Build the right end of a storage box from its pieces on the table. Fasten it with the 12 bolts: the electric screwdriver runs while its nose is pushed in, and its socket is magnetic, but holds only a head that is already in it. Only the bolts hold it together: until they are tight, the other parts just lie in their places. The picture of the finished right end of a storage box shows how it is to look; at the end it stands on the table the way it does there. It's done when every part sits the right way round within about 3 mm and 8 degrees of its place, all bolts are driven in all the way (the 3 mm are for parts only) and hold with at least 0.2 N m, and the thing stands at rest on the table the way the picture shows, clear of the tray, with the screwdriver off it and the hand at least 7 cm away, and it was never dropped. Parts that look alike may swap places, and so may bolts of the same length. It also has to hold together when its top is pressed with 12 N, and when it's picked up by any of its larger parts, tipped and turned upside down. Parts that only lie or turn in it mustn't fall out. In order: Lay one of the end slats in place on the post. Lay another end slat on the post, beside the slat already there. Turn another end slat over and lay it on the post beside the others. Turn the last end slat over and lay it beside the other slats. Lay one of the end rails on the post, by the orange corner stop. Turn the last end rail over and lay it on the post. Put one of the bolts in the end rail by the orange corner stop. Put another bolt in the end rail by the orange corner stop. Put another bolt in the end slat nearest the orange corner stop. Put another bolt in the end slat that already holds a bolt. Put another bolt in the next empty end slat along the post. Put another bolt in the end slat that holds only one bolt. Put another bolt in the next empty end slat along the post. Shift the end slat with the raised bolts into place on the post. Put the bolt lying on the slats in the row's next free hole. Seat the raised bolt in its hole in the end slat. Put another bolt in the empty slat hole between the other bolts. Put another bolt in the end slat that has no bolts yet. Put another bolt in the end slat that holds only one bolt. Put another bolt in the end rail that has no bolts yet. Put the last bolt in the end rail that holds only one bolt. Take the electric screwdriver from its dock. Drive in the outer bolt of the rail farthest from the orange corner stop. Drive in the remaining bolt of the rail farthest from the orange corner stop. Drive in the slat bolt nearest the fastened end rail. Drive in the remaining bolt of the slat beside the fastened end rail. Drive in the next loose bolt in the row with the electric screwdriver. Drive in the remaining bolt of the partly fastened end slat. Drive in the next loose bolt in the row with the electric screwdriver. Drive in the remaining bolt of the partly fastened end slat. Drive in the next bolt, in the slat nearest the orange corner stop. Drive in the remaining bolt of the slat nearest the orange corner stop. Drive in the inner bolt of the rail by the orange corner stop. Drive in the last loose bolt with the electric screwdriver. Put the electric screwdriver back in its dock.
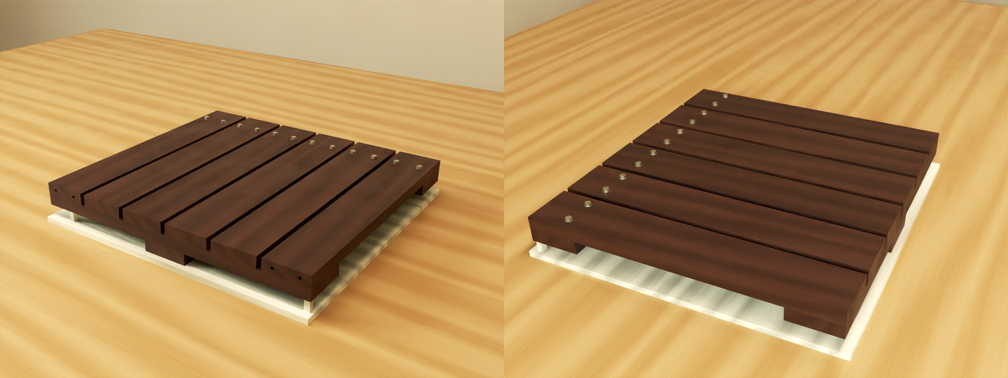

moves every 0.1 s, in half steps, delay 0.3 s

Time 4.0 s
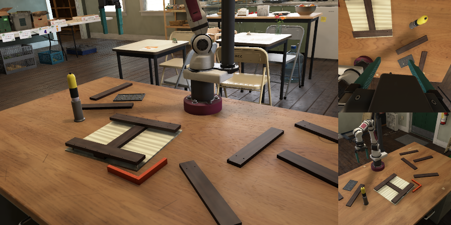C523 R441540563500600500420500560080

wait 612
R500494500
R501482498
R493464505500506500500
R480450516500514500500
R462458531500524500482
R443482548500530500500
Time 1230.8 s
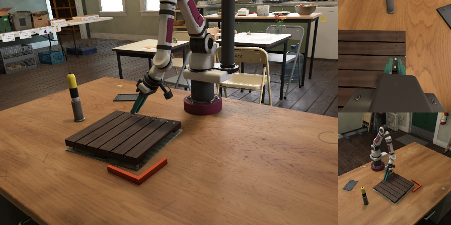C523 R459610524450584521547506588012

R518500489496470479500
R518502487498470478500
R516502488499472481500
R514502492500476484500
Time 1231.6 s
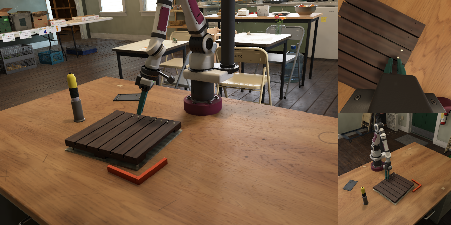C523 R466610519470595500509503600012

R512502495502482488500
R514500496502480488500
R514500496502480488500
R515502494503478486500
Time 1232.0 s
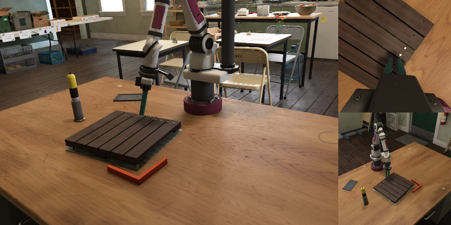C523 R468610518478598497497502600012

R515502494504474484500
R517500494505472482500
R519500495508470482500
R519502495508472482500
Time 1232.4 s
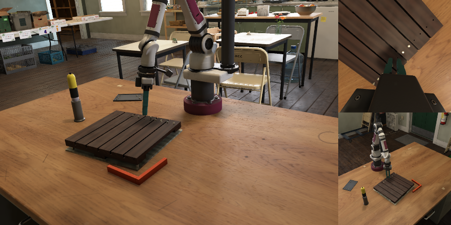C523 R471610517488599497481501598012

R514508496505478487500
R506510497502488492500
R503508499502494497500
hold
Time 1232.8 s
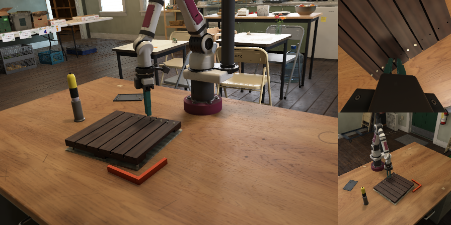C523 R474611515500600500463500593012

hold
hold
hold
hold
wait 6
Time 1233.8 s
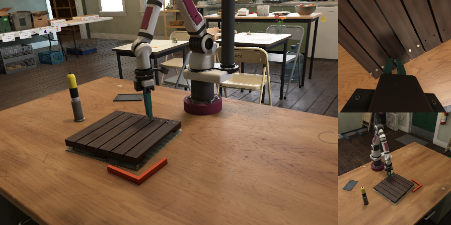C523 R475612515502600501461499592012

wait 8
R499506502
R499514502
R499520502
R500522500
R500518500
R501512498
R501506498
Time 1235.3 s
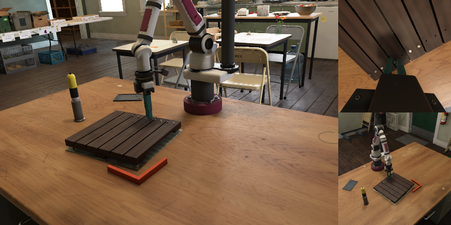C523 R475615516502600501461499592012

hold
hold
R500500500500500500488
hold
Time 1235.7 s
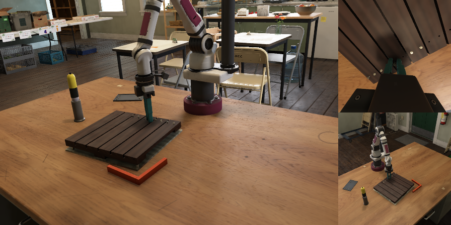C523 R475617515502600501461499592012

hold
hold
R500502500
hold
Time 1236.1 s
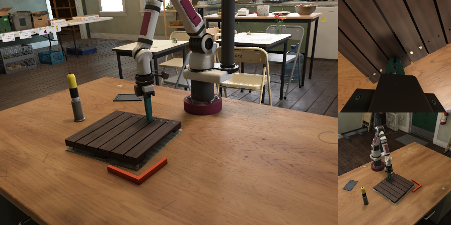C523 R475617516502600501461499592007

hold
hold
hold
hold
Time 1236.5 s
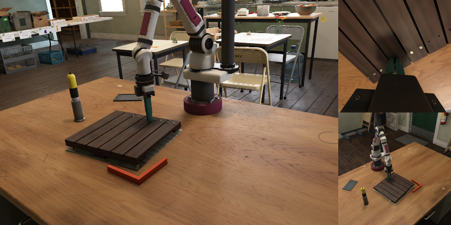C523 R475617516502600502461499592007

hold
hold
hold
hold
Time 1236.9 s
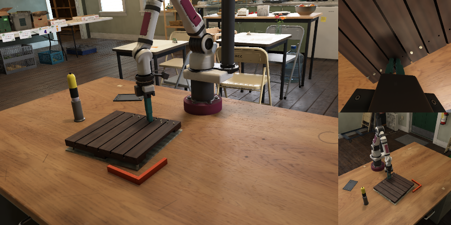C523 R475617516501600502461499592007

hold
R501502498500502496500
R501504498501502494500
R500504500502500492500
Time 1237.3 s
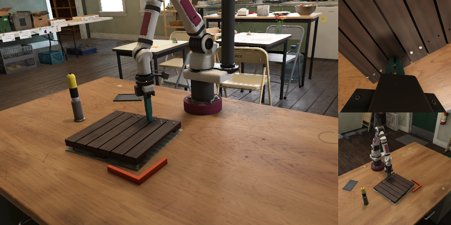C523 R475617516502600502461499592007

R501504498505500491500
R501502498504500493500
R501504498502500492500
R500502500502500492500
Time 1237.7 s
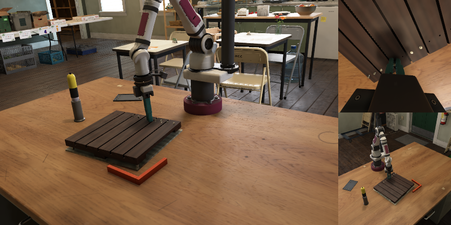C523 R475617516507600504462499592007

R500502500502500492500
R500502500504500493500
R500504500504500493500
R500504500504500493500
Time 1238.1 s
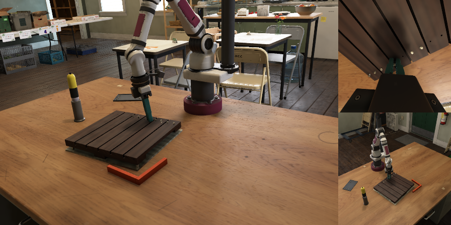C523 R475617516513599506462500592006

R500504500502500492500
R500502500502500492500
R500502500503500495500
R500502500504500493500
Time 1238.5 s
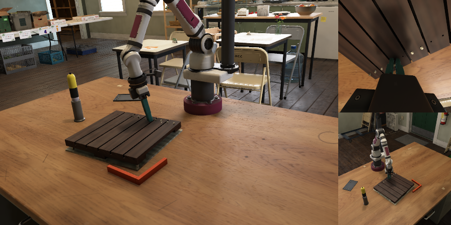C523 R475617516519598509461499592006

R500502500504500493500
R500502500504500493500
R500502500504500493500
R500502500502500492500
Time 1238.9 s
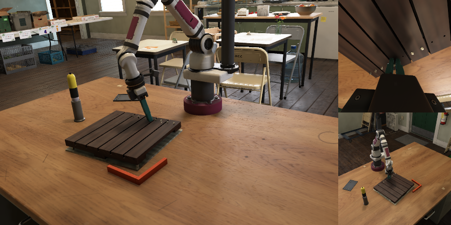C523 R475616516524596511461499592006

R499502502502500492500
R497502501504500493500
R498502499504500493500
R498502499504500493500
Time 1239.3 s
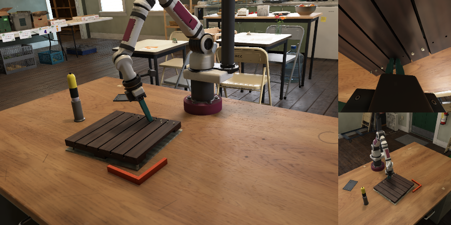C523 R475616516530595513461500592006

R500502500504500493500
R500502500504500493500
R500502500501500494500
R500502500501500494500
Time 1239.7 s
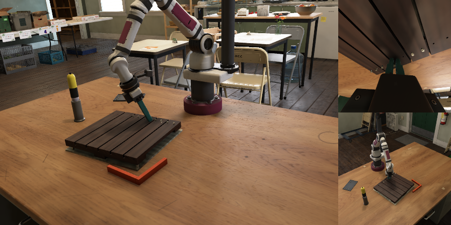C523 R475616516536592516461499592006

R500502500504500493500
R498502499504500493500
R498502499504500493500
R500502500504500493500
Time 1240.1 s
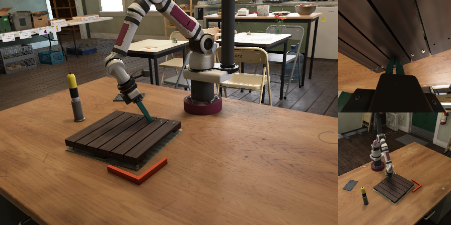C523 R475616515540590518461499592006

R500502500502500492500
hold
hold
hold
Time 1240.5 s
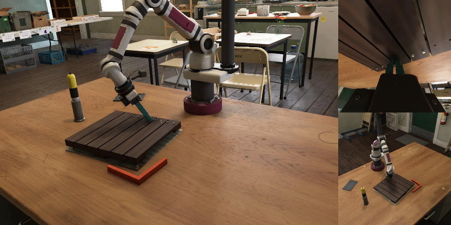C523 R475616515546587520461499592006

hold
hold
hold
hold
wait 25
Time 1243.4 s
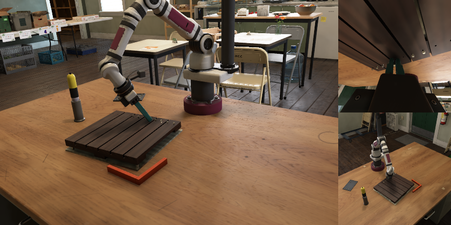C523 R475616515546586520461500592006

hold
hold
hold
hold
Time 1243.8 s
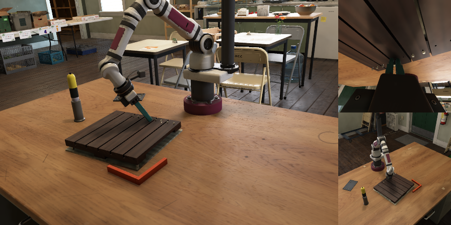C523 R475616515546586520461500592006

hold
hold
hold
hold
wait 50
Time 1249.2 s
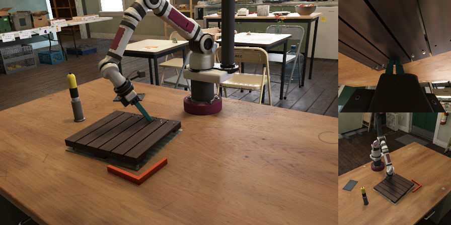C523 R475616515546586520461500592006

hold
hold
hold
hold
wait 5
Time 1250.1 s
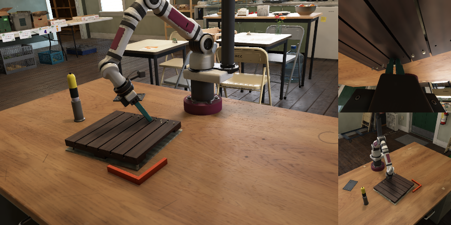C523 R475616515546586520461500592006

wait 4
R499500502
hold
R502498501
R500496500
R500494500
hold
R500496500
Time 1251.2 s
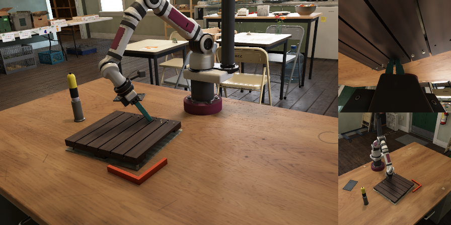C523 R475616516546587520461500592006

hold
hold
hold
hold
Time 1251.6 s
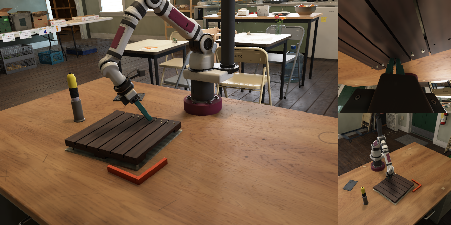C523 R475615516546587520461500592006

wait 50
R500500500501500503500
R500500500498500508500
R500500500493500517500
R500500500488500525500
R499500502484500532500
R497498501485500535500
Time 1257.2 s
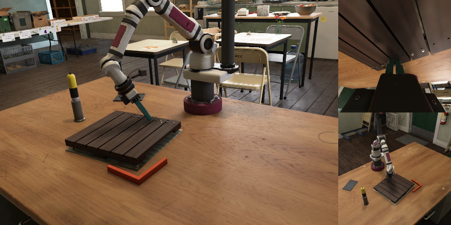C523 R475615516541589518461499592006

R497496501486500533500
R497496501487500527500
R499498502491500520500
R500500500496500511500
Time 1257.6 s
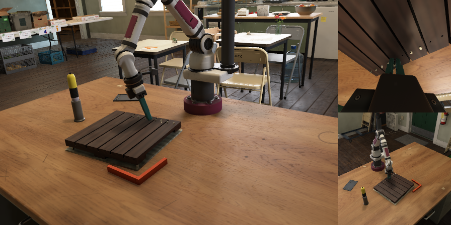C523 R474615516519598508461500592006

R501500498498500503500
R500500500
hold
hold
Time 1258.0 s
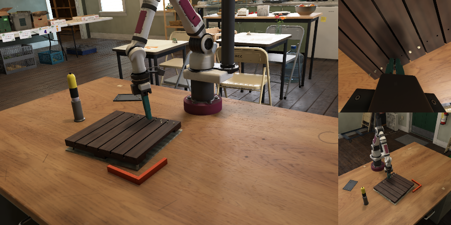C523 R474614516509600503462500592006

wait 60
R500502500
R500504500
R500506500
R500506500
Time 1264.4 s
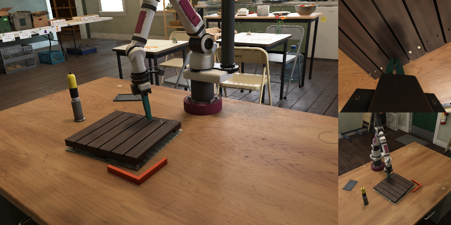C523 R474615516510599503462501592006

R500504500
R500502500
R499502497
hold
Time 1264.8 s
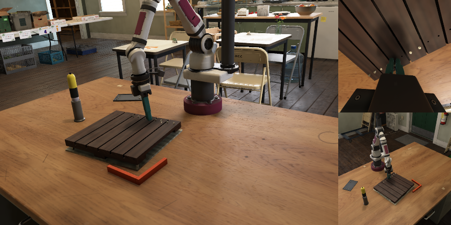C523 R474616516510599503462501592006

R496502500
hold
R498502503
R501500503
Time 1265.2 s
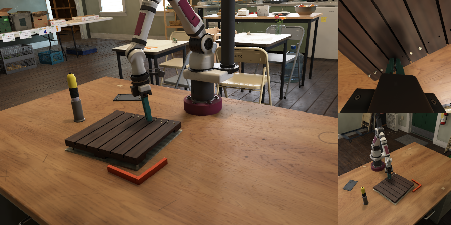C523 R474616516510599503462501592006

R502500501
R503500499
R501500498
R499500497
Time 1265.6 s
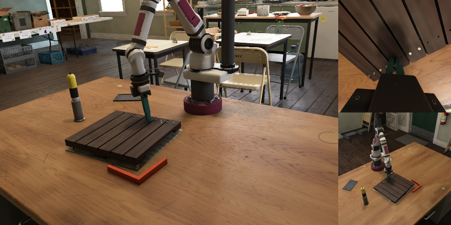C523 R474616516509599503462501592006

hold
hold
hold
hold
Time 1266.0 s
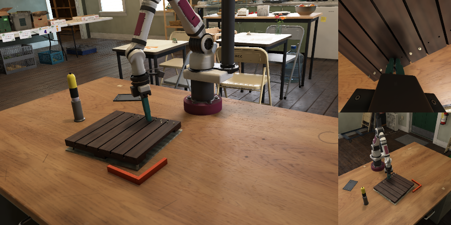C523 R474616516510599503462501592006

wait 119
R502500501498500508500
R503500499496500516500
R501498498497500514500
R500500500
hold
R499502502
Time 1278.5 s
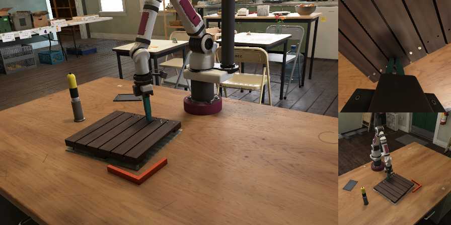C523 R474616516502600502462499592006

R500502500
hold
R500502500
hold
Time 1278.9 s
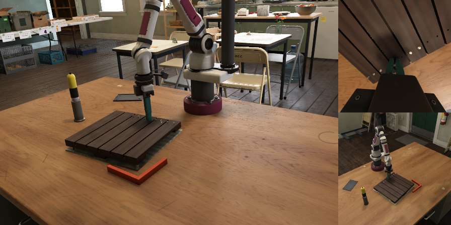C523 R474617516502600501462499592006

hold
R499500502
hold
R502502501
hold
R500502500
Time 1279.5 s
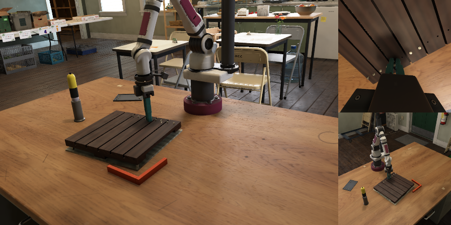C523 R474617516502600501462499592006

R500502500
hold
hold
hold
